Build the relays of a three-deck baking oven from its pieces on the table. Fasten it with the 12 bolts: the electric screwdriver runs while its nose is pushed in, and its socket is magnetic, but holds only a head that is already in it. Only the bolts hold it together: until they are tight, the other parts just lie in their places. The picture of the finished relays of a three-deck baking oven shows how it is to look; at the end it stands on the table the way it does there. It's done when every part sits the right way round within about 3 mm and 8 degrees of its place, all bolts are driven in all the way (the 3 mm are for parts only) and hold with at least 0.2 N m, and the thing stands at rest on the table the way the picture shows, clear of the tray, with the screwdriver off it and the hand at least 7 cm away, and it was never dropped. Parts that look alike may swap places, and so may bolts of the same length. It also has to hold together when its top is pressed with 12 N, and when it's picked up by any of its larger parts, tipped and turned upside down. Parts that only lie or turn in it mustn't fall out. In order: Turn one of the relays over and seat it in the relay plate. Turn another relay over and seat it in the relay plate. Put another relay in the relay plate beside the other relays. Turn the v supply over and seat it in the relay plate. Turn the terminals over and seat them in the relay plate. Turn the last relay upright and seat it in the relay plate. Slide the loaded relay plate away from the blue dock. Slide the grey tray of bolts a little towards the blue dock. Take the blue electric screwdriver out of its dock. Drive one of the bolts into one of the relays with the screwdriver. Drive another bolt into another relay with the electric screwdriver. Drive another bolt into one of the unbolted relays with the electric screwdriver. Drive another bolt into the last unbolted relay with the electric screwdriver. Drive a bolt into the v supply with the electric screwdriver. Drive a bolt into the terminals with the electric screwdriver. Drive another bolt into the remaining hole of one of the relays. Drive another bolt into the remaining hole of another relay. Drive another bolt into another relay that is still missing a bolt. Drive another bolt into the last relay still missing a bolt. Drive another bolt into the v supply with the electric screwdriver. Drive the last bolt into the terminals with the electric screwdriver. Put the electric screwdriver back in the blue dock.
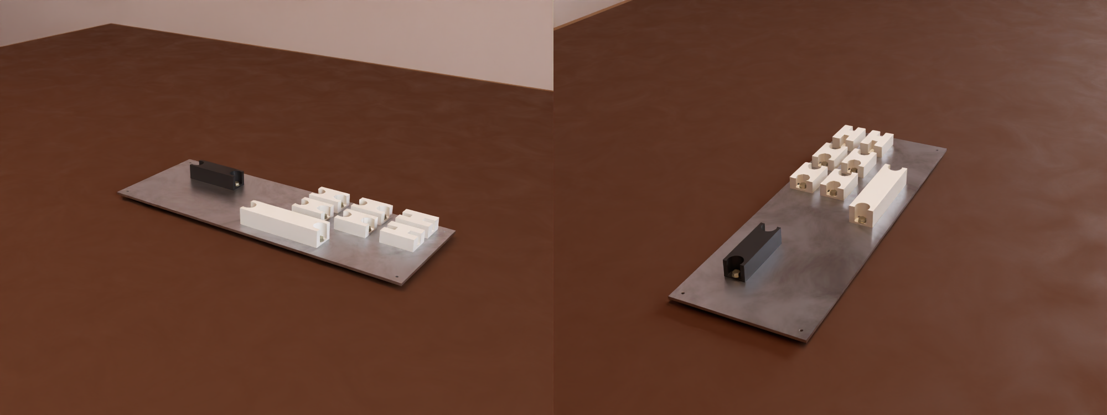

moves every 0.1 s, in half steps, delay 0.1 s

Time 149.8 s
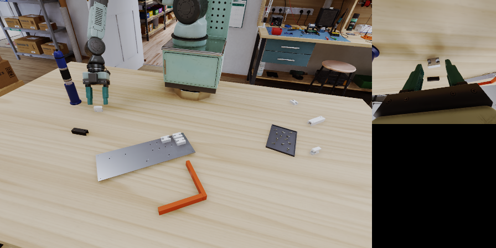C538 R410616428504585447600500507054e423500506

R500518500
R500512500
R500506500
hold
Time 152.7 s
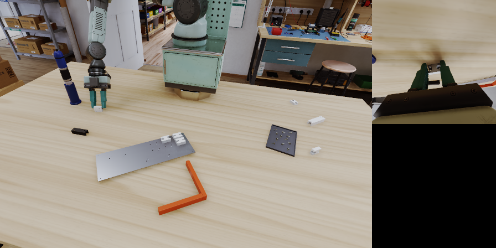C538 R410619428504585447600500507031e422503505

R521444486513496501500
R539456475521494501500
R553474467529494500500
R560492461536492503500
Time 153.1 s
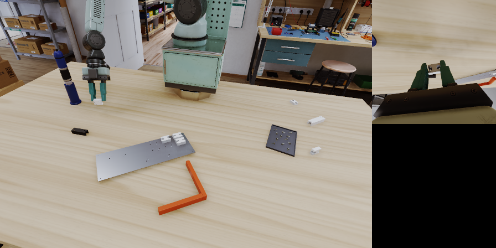C538 R414608425504589455600500509031e425487494

R561498457536492505500
R559498457536492505500
R559498459536492505500
R561496457535492505500
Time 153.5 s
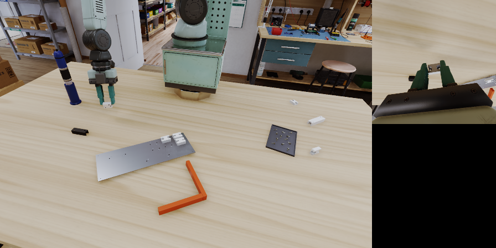C538 R427606416503598479599500514031e435473456

R561498457535492507500
R563498456535492507500e588502387
R563500456535492507500
R563500456535492507500
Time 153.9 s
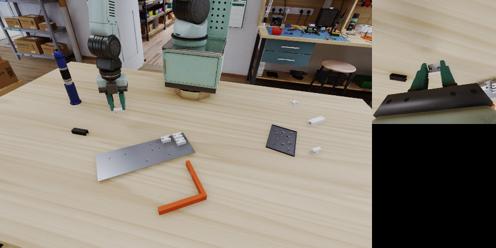C538 R440606407499600505598500520031e454470428

R563500456535492507500
R563500456536492509500
R561500457534492510500
R561500457534492510500
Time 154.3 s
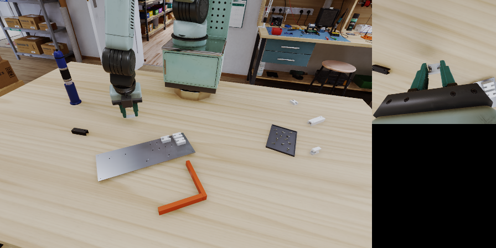C538 R454606397492595531597500525031e471476411

R561502457534492510500
R561502457534492510500
R561502457534492510500
R559500457532492512500
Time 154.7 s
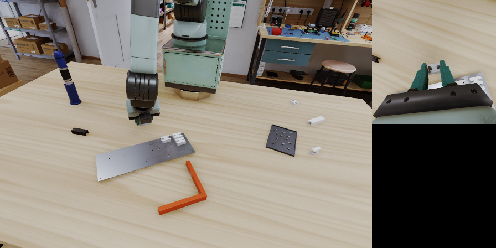C538 R468606388482583553595500531031e485487398

R561502457532492512500
R561504459532492512500
R559508459532492512500
R555514465528494511500
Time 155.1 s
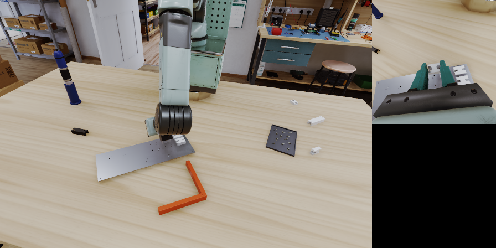C538 R481606378472565570593500537031e498505390

R532528479517496508500
R514536492507498504500
R504524499
hold
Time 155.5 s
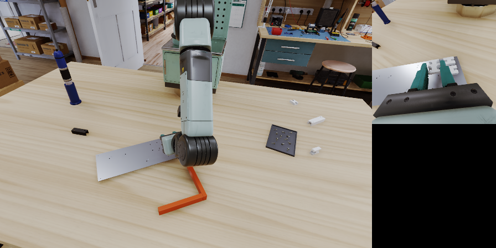C538 R490611373466553578592500540031e507524387

hold
hold
hold
hold
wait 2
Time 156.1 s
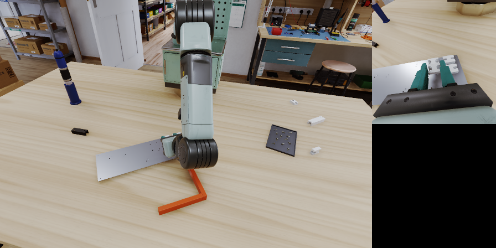C538 R490612373466553578592500540031e507525387

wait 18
R498502499
R498506499
R498510499
R498510501
R498510501
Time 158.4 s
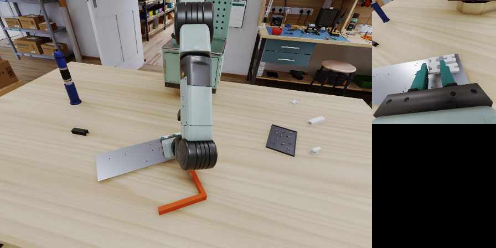C538 R489613373466553578592500540031e506526387

R499510498
R500510500
R500510500
R500510500
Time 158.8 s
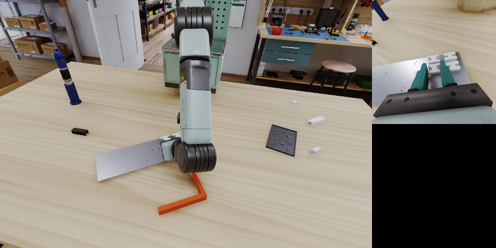C538 R489615373466553578592500540031e506528387

R500510500
R500508500500500500500
R500500500
hold
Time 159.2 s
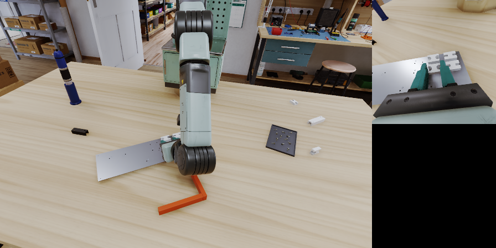C538 R489616373466552578592500540031e506531387

hold
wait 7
R500500500500500500514
R500500500500500500503
hold
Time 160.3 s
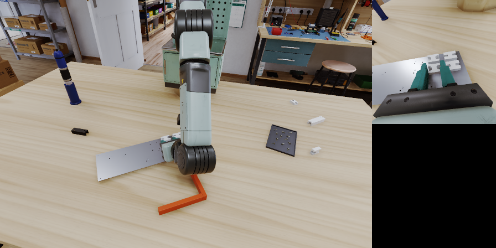C538 R489616373466553578592500540031e506530387

hold
hold
hold
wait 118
R500496500
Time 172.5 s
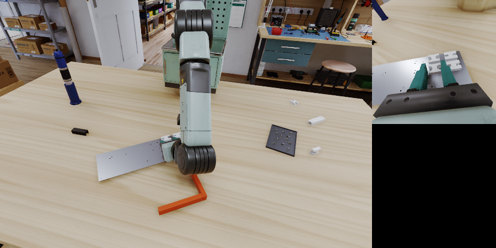C538 R489616373466553578592500540034e506530387

R500474500
R502448501500500500504
R514438515496502499500
R532446529493502496500
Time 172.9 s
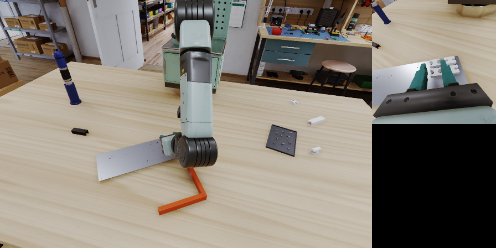C538 R490609373466553578592500540038e506524387

R556470547488502495500
R572496561484502494500
R583506569483502492500
R583506571483502492500
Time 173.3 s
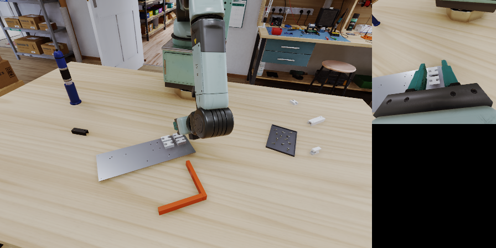C538 R502604385469562572592501539038e510504390

R585506570481502491505
R580504568481504491503
R582504567481504493500
R584504565481502493504
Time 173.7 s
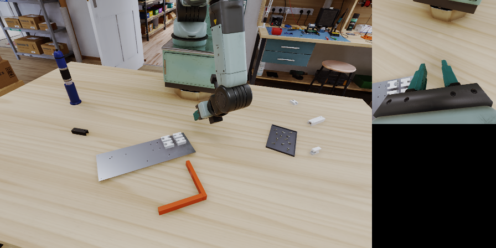C538 R520605400475573563593500537041e517490395

R585504562483502492500
R586504560483504492500
R592506556481504493500
R591506552481502493500
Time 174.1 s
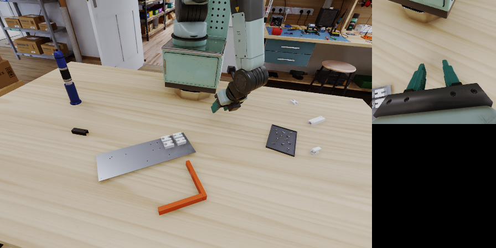C538 R539606414480582553594500535042e527482401

R594504549481502493500
R597502545481502493500
R598502542481502493506
R600502540481504493500
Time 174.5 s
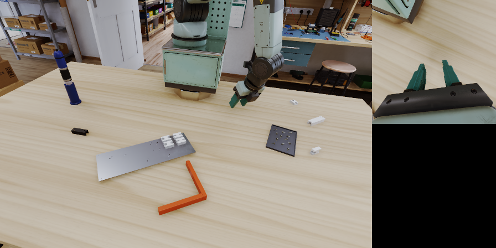C538 R560607424485590541594501534042e541478408

R601502537481504493500
R602502533483502492497
R603502530484502494500
R605502528482502494500
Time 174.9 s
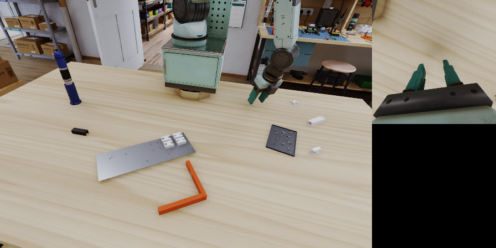C538 R582608432490595529595500532045e556476420

R605504528482502494500
R604504526484502494500
R606504523483502492500
R605502522481502493500
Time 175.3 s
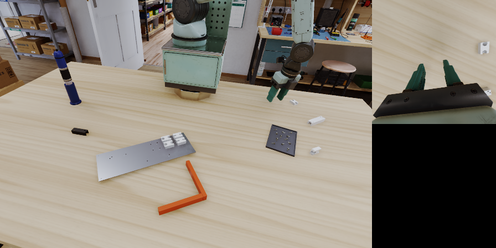C538 R605608438494599516595500530045e570477434

R607502521482502494500
R601506521482502494500
R581514518486502495500
R553522513491502496500
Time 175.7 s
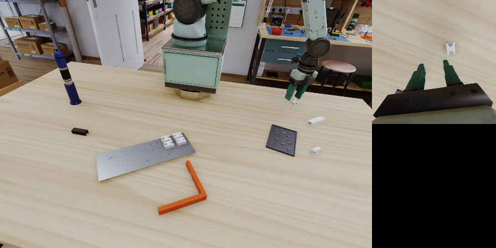C538 R627609443499600503596500529045e582482450

R528516505
R511506501498500499500
hold
hold
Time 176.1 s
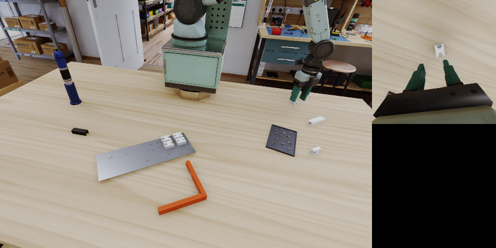C538 R633612444500600500596500528045e586487455

hold
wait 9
R501500502
R505506517
R511514534
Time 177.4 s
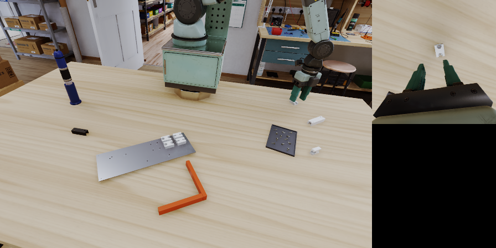C538 R633612445500600500596500528045e586487455

R515524540500498500500
R513528532
R507528519
R502522506
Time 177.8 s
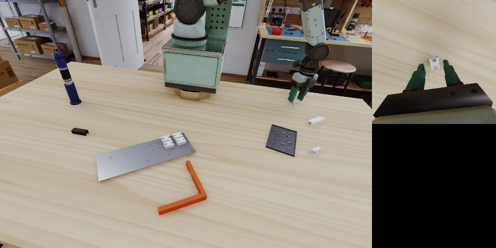C538 R635617452500600500596500529045e589491460

R500518500
R500514500
hold
R500502500
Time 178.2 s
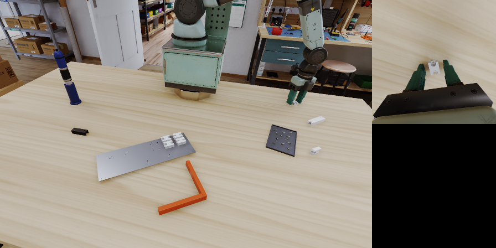C538 R635621453500600500596500529045e591494460

R500500500500500500465
hold
hold
hold
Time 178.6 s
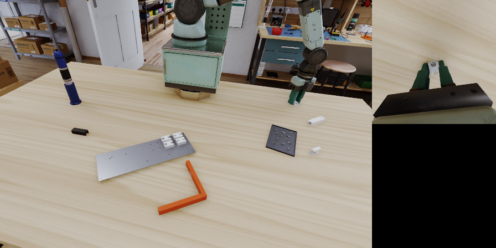C538 R636621453500600500596500529022e591494460

hold
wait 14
R499488498
R499462496
R485450483500494500500
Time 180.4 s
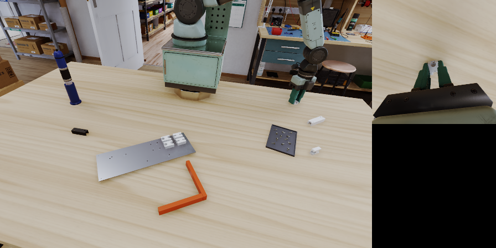C538 R635619452500600500596500529022e590494460

R460462457500484500500
R441478435500476500500
R434492424500472500500
R431498419500472500500
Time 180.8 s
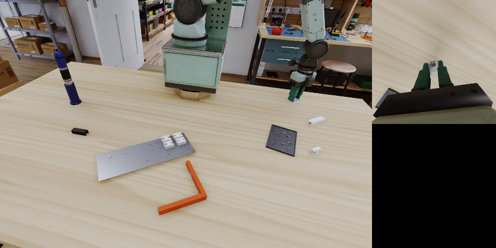C538 R626612442501600500591500541022e584484453

R429498420501472502500
R431496421501470502500
R429498420500470500500
R427500422500472500500e444492430
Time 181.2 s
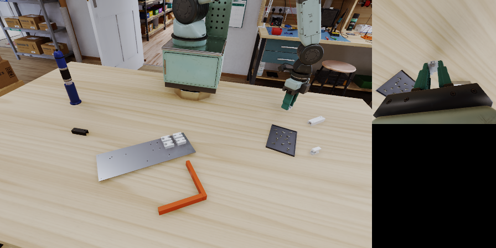C538 R611611424500600500579500561022e575481438

R424500425500472500500
R422498426500470500500
R421498430500470500500
R414498434498470501500
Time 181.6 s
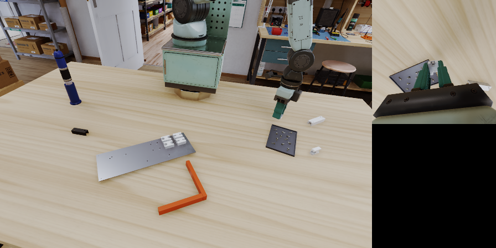C538 R594611408500600500564500577022e563479424

R411496439498472501500
R411496447500472500500
R408498450501470502500
R405500455501472502500
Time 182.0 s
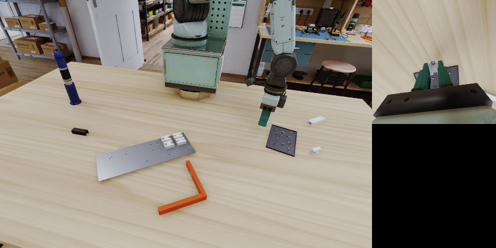C538 R575610395500600500545500589022e548477413

R402500460500472500500
R403498462500472500500
R398498467500472500500
R400498473500474500500
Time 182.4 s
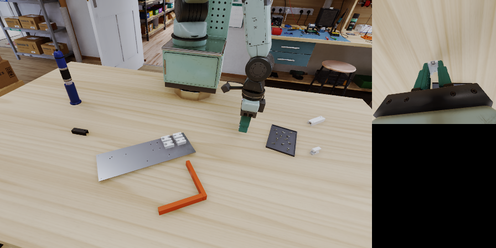C538 R553610386500600500525500597022e530476406

R397498478500474500500
R396498482500474500500
R396498484500474500500
R397498486501474502500
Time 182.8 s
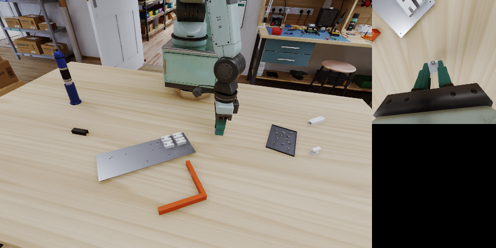C538 R531610381500600500505500600022e511475402

R395498487501476502500
R396498489500476500500
R395498487500474500500
R395498487500476500500
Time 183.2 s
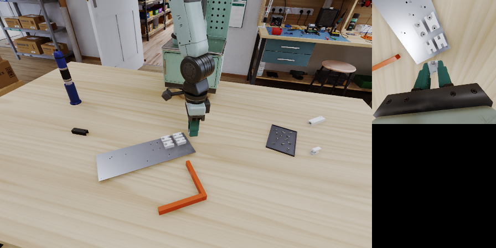C538 R507609378500600501486499599022e491476404

R393498487500476500500
R395500487500476500500
R400502490498476501500
R419512493498480501500
